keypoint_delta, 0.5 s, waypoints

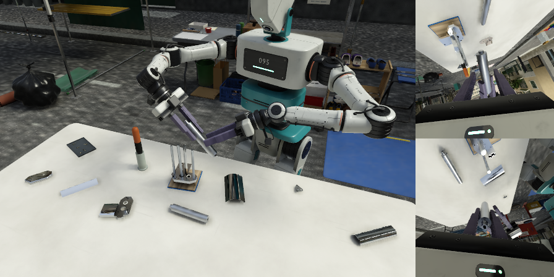R -54 580 849, 62 73 -27, 63 -26 73, 29. L -8 596 838, -91 42 1, -12 -25 -96, 54. Base. Camera 887, -1 58 82, 100 2 0

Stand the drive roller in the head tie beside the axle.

R482531484488517537451535496 L536483500 B500500500
